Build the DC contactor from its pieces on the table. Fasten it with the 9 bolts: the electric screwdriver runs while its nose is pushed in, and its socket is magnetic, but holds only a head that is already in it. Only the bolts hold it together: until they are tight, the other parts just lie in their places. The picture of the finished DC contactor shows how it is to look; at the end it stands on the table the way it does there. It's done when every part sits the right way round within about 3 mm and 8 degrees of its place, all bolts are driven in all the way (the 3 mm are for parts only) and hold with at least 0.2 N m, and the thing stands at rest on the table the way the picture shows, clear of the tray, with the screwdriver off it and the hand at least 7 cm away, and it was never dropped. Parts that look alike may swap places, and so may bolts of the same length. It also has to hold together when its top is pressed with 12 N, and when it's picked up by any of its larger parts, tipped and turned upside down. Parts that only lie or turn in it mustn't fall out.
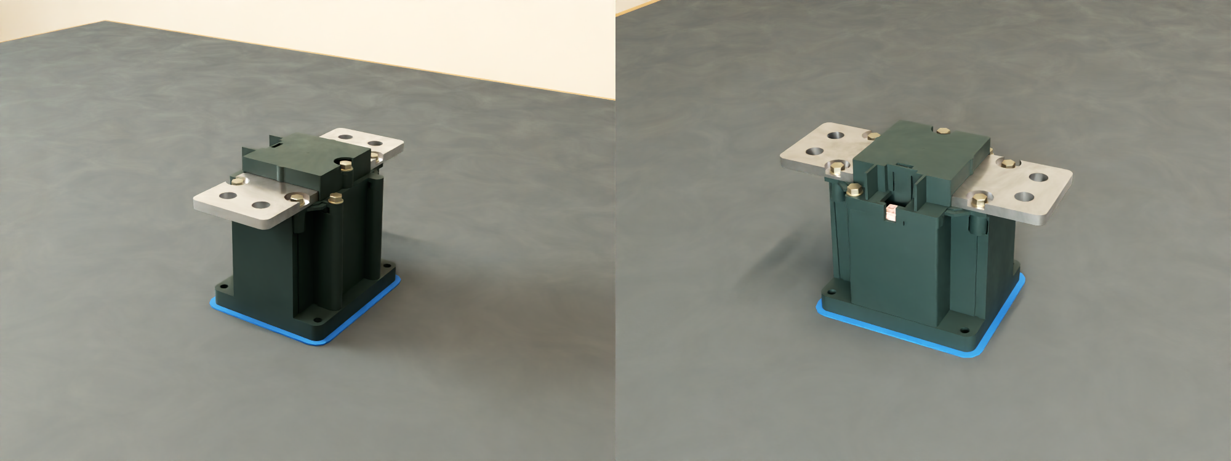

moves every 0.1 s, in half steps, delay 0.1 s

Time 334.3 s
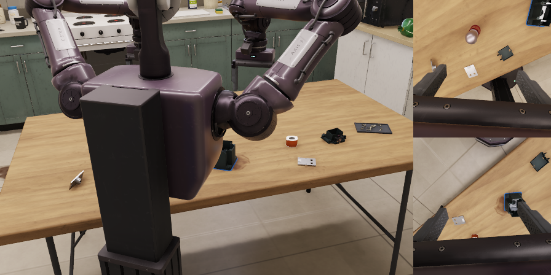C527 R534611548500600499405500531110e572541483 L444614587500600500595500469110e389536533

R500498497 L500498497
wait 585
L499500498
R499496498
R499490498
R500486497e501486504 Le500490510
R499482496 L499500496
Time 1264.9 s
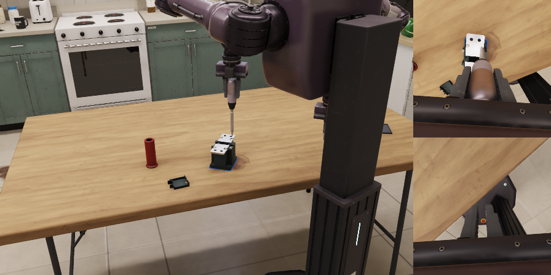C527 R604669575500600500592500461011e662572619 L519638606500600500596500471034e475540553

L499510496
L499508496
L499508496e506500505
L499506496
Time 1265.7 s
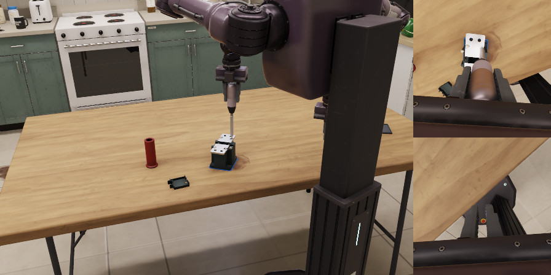C527 R604669575500600500592500461011e662572619 L518642606500600500596500471034e475541554

hold
L499498496
hold
L500498497
hold
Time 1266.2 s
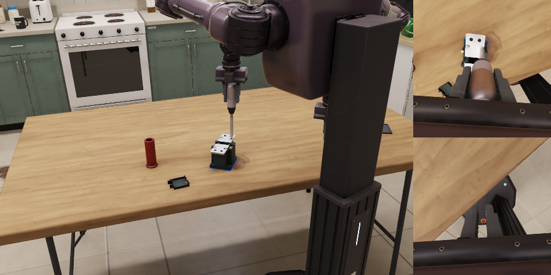C527 R604669575500600500592500461011e662572619 L518642606500600500596500471034e475542554

hold
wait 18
L499500496
L499504496
L499506496
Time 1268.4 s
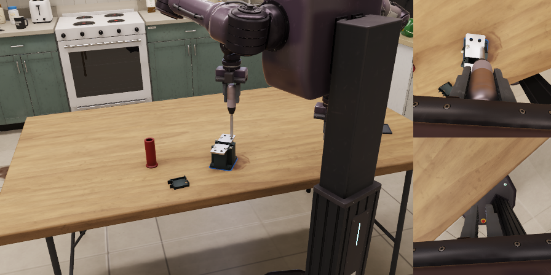C527 R604669575500600500592500461011e662572619 L518642606500600500596500471034e475542554

L500504497
L500504497
L500504497
L499502496
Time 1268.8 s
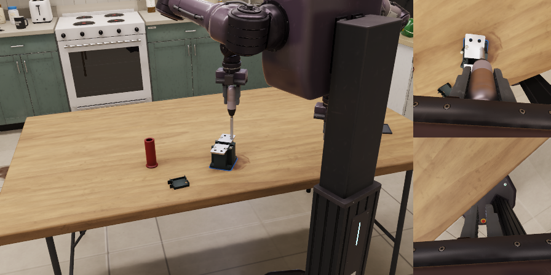C527 R603669575500600500592500461011e662572619 L518644606500600500596500471034e475543555

hold
hold
hold
hold
Le491540497
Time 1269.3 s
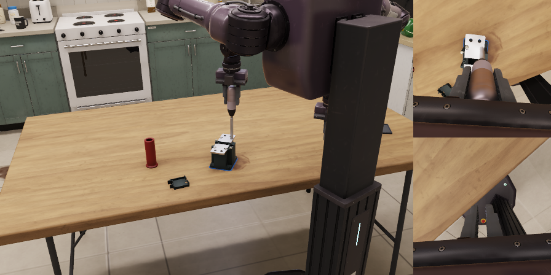C527 R604669575500600500592500461011e662572619 L518644606500600500596500471034e475543555

L499504496
hold
hold
hold
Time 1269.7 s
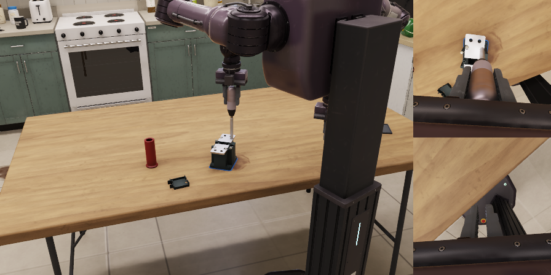C527 R603669575500600500592500461011e662572619 L518644606500600500596500471034e474548554

hold
L499504496
hold
L499504496
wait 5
L499504496
hold
hold
hold
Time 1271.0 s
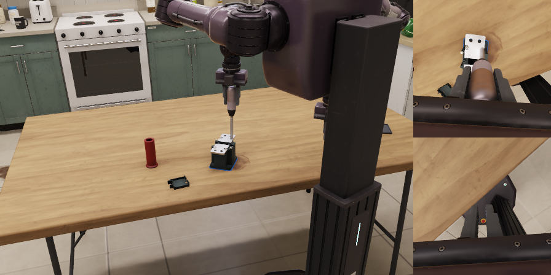C527 R604669575500600500592500461011e662572619 L518645606500600500596500471034e474548554

hold
hold
hold
L499504496
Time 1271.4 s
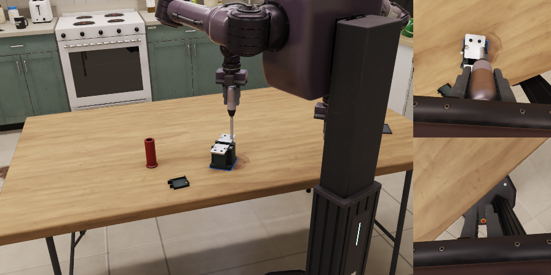C527 R604669575500600500592500461011e662572619 L518645606500600500596500471034e474548554

hold
hold
hold
hold
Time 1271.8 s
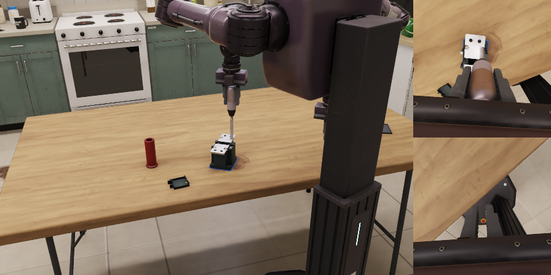C527 R604669575500600500592500461011e662572619 L518645606500600500596500471034e474548554

L499504496
hold
hold
hold
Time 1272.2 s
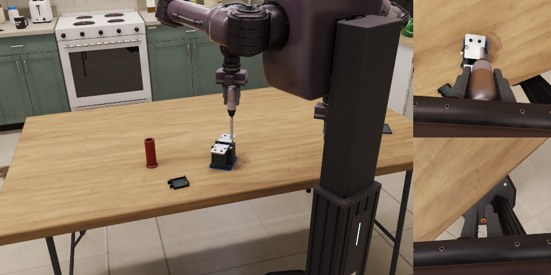C527 R604669575500600500592500461011e662572619 L518645606500600500596500471034e474548554

hold
hold
hold
hold
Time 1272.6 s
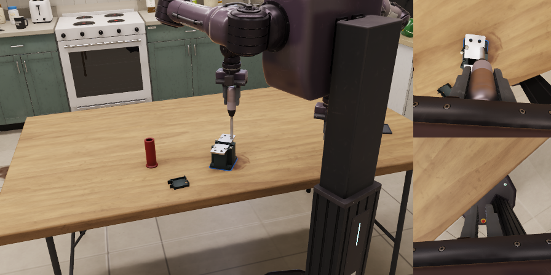C527 R604669575500600500592500461011e662572619 L518645606500600500596500471034e474548554

hold
hold
hold
hold
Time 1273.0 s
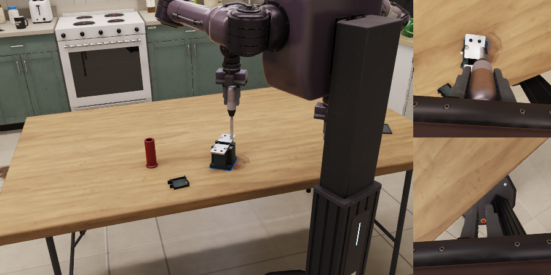C527 R604669575500600500592500461011e662572619 L518645606500600500596500471034e474548554

hold
hold
hold
hold
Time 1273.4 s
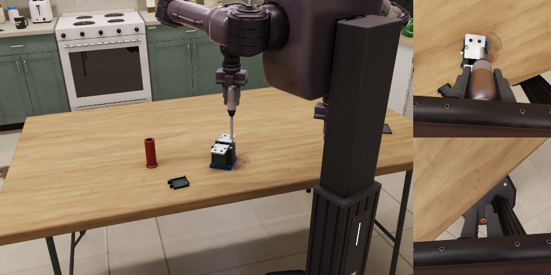C527 R604669575500600500592500461011e662572619 L518645606500600500596500471034e474548554

L499504496
hold
hold
hold
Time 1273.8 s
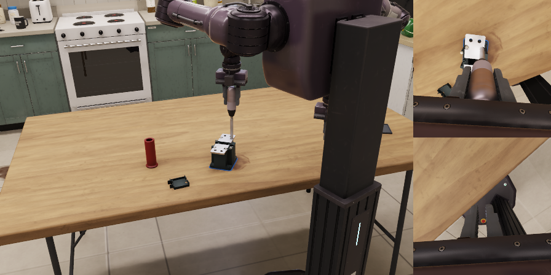C527 R604669575500600500592500461011e662572619 L518645606500600500596500471034e474548554

hold
hold
hold
hold
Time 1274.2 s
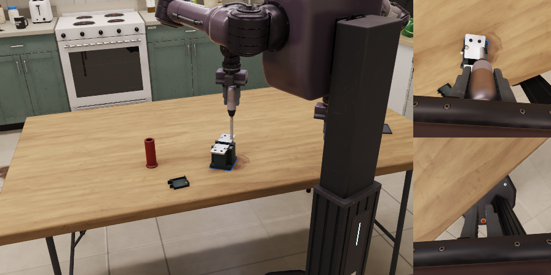C527 R604669575500600500592500461011e662572619 L518645606500600500596500471034e474548554

L499506496
hold
L499504496
hold
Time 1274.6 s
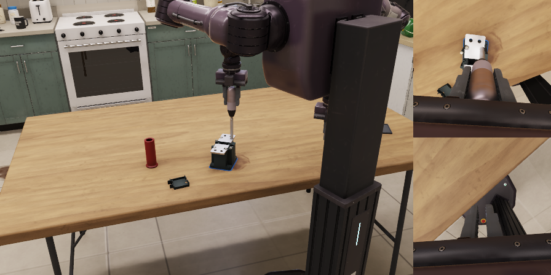C527 R604669575500600500592500461011e662572619 L518645606500600500596500471034e474548554

hold
hold
hold
hold
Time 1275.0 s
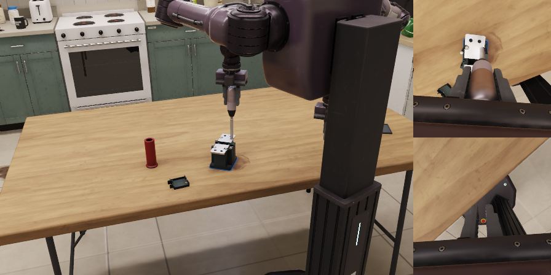C527 R604669575500600500592500461011e662572619 L518645606500600500596500471034e474548554

hold
hold
hold
hold
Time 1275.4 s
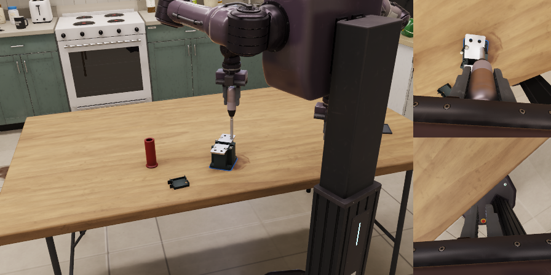C527 R604669575500600500592500461011e662572619 L518645606500600500596500471034e474548554

hold
hold
L499506496
L499504496
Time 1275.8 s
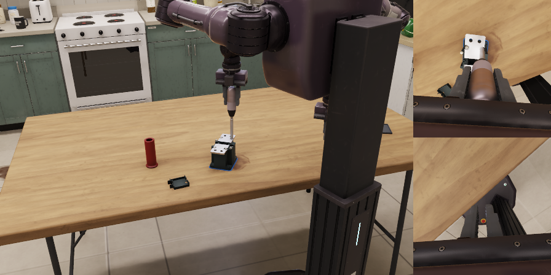C527 R604669575500600500592500461011e662572619 L518645606500600500596500471034e474548554

L499504496
hold
hold
hold
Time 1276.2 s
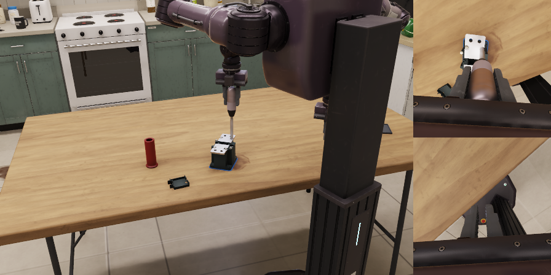C527 R604669575500600500592500461011e662572619 L518645606500600500596500471034e474548554

hold
hold
L499500496
L499496496
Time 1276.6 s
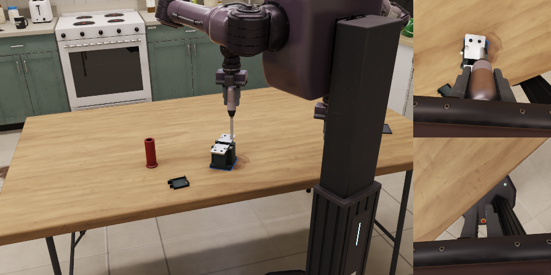C527 R604669575500600500592500461011e662572619 L518645606500600500596500471034e474548554

L499494496e504490502
L499492496e507482503
L499490496
L499488496e506484505
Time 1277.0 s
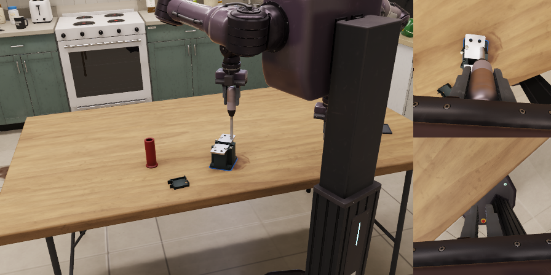C527 R603669575500600499592500461011e662573619 L518645606500600500596500471034e474546554

hold
hold
hold
hold
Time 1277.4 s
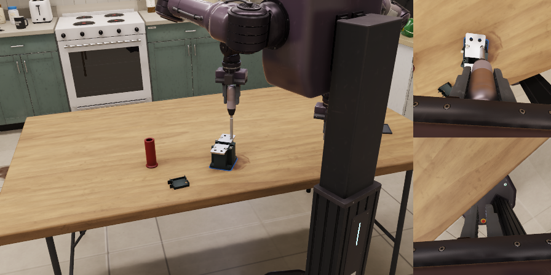C527 R604669575500600500592500461011e662571619 L518644605500600499596500471034e475544554

L500496497
hold
hold
hold
hold
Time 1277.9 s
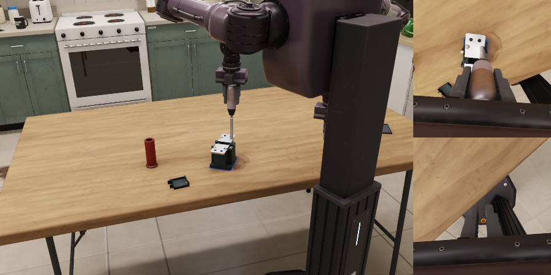C527 R603669575500600500592500461011e662571619 L518644606500600500596500471034e475544554

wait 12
L500498497
hold
hold
hold
hold
hold
hold
hold
L500498497
L500502497
L500504497
L499504496
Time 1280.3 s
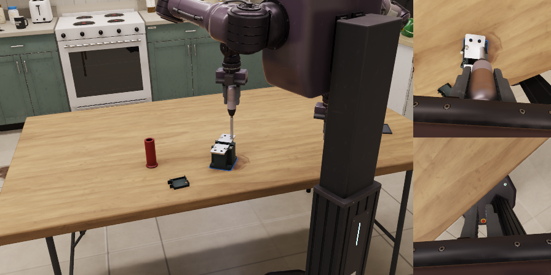C527 R603669575500600500592500461011e662571619 L518644606500600500596500471034e475545554

L500502497
hold
L499504496
hold
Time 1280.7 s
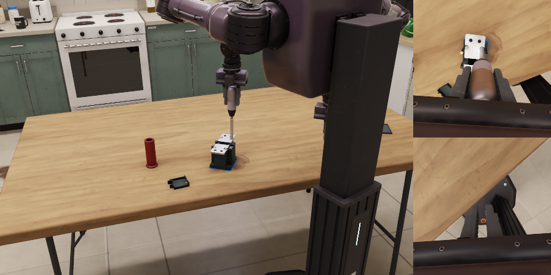C527 R604669575500600500592500461011e662571619 L519645606499600500596501471034e475545555

hold
hold
hold
L500504497e492540496
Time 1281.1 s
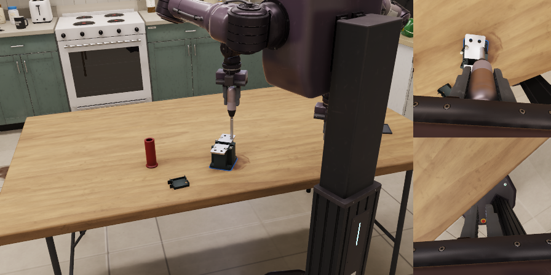C527 R604669575500600500592500461011e662571619 L518645606500600500596500471034e475545555

hold
hold
hold
L499504496
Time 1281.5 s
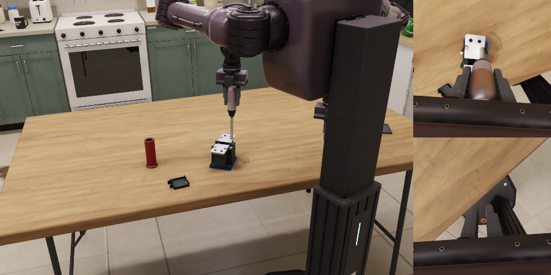C527 R603669575500600500592500461011e662572619 L518645606499600499596500471034e474550554

hold
L499506496
hold
hold
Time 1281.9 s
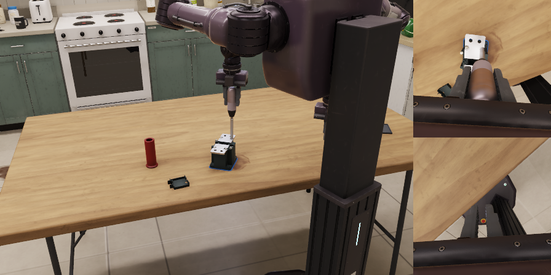C527 R604669575500600500592500461011e662572619 L519645606499600500596501471034e474550554

hold
hold
hold
hold
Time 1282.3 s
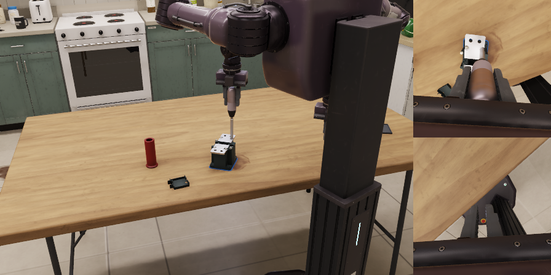C527 R604669575500600500592500461011e662572619 L518645606499600500596500471034e474550554

L499506496
hold
hold
hold
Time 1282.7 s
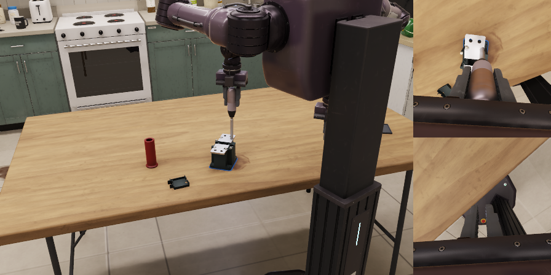C527 R604669575500600500592500461011e662572619 L519646606499600500596500471034e474550554

hold
hold
hold
hold
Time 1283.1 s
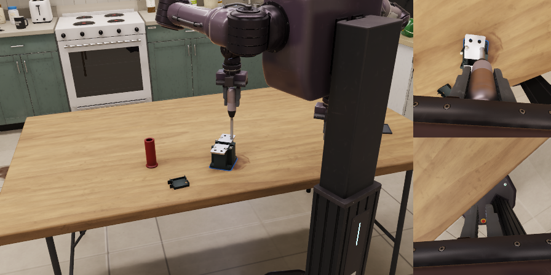C527 R604669575500600500592500461011e662572619 L519646606499600500596500471034e474550554

hold
hold
hold
hold
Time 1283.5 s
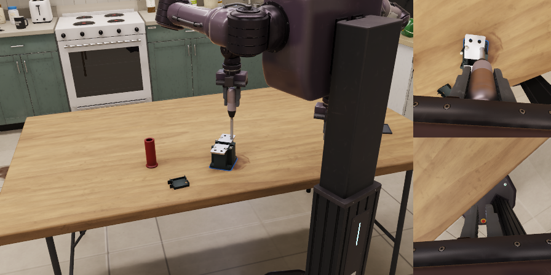C527 R604669575500600500592500461011e662572619 L518646606499600500596500471034e474550554

hold
hold
hold
hold
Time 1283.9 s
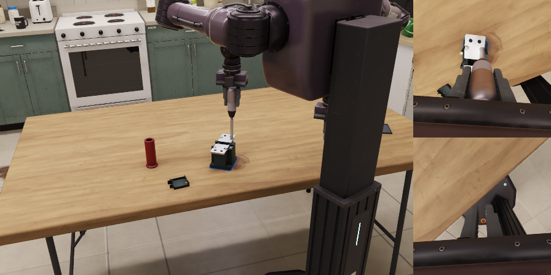C527 R604669575500600500592500461011e662572619 L518646606499600500596500471034e474550554

hold
hold
hold
hold
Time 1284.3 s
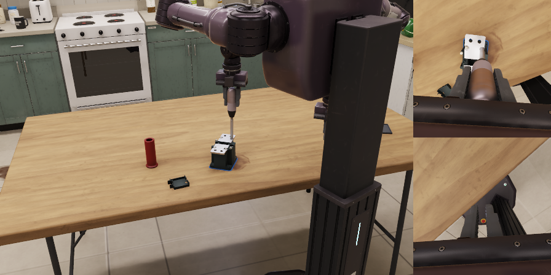C527 R604669575500600500592500461011e662572619 L518646606499600500596500471034e474550554

hold
hold
hold
hold
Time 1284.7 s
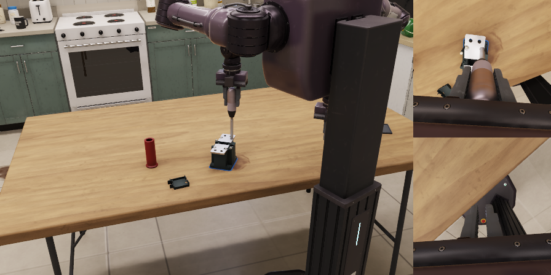C527 R604669575500600500592500461011e662572619 L518646606499600500596500471034e474550554

hold
hold
hold
hold
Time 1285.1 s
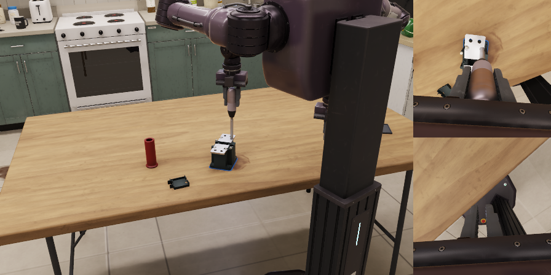C527 R604669575500600500592500461011e662572619 L518646606499600500596500471034e474550554

hold
hold
hold
hold
